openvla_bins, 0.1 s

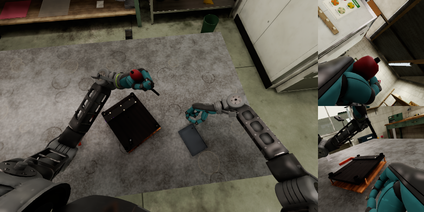R 152 79 664, -51 77 38, -79 -60 14, 0, tips 18 40 106, 19 53 108, 7 45 63, -10 43 56. L -31 -45 436, 56 70 -44, -73 67 13, 0, tips 35 -64 103, 20 -38 68, 6 -37 67, -10 -34 61. Base. Camera 737, 0 -36 -93

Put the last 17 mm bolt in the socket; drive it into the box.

128 126 127 123 128 142 0 128 128 128 128 128 128 128 128 128 128 128 128 140 140 128 130 132 127 0 128 128 128 128 128 128 128 128 128 128 128 128 128 128 128
